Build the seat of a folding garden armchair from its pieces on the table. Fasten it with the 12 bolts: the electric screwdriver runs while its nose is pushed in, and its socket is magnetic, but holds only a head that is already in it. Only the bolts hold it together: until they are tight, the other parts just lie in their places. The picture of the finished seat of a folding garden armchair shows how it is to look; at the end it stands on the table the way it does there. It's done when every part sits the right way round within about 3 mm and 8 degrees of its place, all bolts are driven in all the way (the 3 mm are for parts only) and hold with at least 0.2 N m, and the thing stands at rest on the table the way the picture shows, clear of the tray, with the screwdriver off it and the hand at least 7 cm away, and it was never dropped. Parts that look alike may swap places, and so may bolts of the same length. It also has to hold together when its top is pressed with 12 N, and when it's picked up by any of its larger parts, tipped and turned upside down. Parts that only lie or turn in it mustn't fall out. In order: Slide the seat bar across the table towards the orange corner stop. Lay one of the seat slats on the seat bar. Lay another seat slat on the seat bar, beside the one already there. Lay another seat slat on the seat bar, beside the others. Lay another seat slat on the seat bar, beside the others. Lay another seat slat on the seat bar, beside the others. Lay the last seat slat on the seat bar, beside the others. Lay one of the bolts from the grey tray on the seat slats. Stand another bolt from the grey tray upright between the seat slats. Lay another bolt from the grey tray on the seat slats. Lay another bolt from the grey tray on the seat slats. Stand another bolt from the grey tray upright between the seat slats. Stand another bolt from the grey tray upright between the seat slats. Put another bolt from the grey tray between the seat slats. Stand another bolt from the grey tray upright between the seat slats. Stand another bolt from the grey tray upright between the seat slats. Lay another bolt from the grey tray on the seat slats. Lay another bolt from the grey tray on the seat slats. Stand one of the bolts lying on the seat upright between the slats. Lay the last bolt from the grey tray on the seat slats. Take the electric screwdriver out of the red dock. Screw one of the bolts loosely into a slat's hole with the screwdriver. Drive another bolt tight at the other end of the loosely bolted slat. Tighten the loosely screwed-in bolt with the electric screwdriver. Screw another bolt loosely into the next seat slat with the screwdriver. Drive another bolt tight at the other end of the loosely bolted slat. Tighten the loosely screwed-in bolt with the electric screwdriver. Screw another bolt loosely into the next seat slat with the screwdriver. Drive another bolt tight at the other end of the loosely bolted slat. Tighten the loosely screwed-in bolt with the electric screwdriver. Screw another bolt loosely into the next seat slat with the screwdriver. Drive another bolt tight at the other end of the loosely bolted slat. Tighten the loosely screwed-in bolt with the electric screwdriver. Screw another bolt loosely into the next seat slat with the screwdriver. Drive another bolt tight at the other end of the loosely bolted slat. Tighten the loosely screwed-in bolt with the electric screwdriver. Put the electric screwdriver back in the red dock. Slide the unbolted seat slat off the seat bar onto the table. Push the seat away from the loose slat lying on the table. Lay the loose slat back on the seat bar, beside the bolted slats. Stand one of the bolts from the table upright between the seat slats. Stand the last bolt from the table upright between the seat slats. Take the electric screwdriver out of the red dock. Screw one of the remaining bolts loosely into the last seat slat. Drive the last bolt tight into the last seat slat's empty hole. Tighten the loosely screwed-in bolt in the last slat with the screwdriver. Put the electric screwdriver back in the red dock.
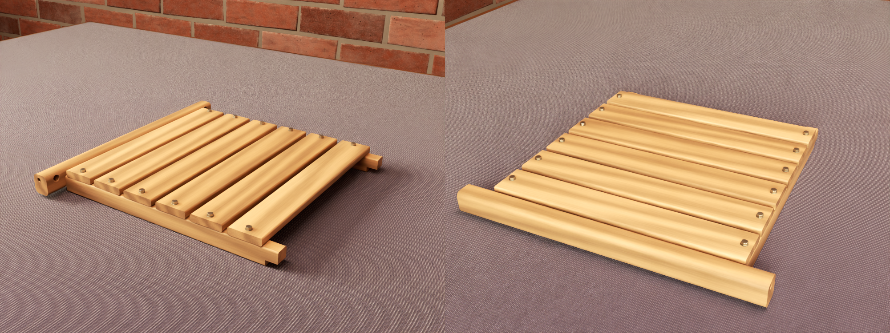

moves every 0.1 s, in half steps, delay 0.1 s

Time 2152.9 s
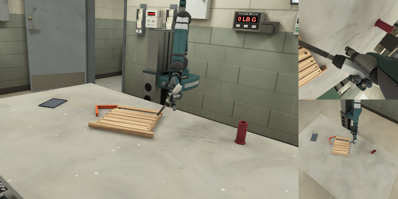C517 R529588546430525434570543442000t565596579i522532569m504534559e556497656

R480460516480514480500
R488448508482512482500
R510434490486504486500
R534430472490498486500
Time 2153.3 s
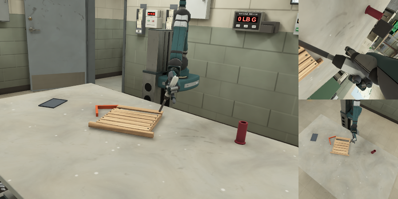C517 R526580548427526436568525432000t565596579i522532569m504534559e555494661

R556440456490496484500
R572454450488494480500
R580464452488492480500
R584464454488492480500
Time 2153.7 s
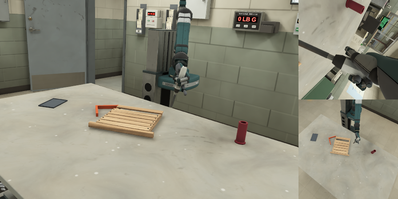C517 R540567538433529431573509433000t565596579i522532569m504534559e559493662

R586466452490490480500
R590472450492490480500
R594478450492488484500
R598484454494488486500
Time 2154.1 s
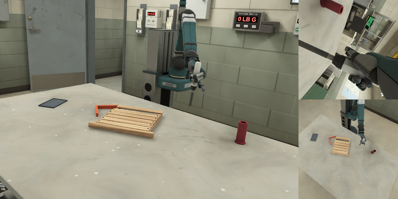C517 R557562527442532425578495437000t565596579i522532568m504534559e564495658

R600486460496486488500
R598488466496486492500
R598490470498486494500
R598496470500486496500
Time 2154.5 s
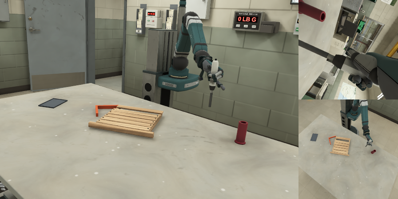C517 R577559519451534420583489445000t565596579i522532568m504534559e569498653

R600502470500486498500
R600506470500486500500
R596508472500486500500
R584506474500488500500
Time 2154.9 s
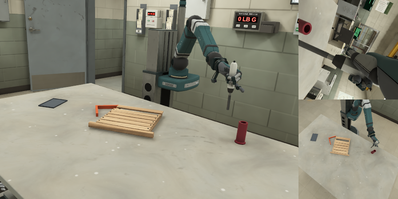C517 R596560512459534415587488453000t565596579i522532568m504534559e575504647

R566504482500492500500
R546502490500494500500
hold
R510498502
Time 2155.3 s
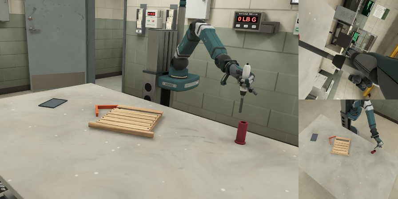C517 R605561509463534413589488457000t565596579i522532568m504534559e578507644

hold
hold
hold
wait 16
R502504496
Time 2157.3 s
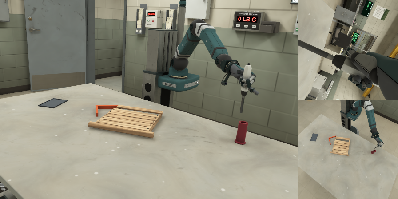C517 R606561509463534413590488457000t565596579i522532568m504534559e578507644

R508514482
R514526472500498502500
R512532474
R508532484
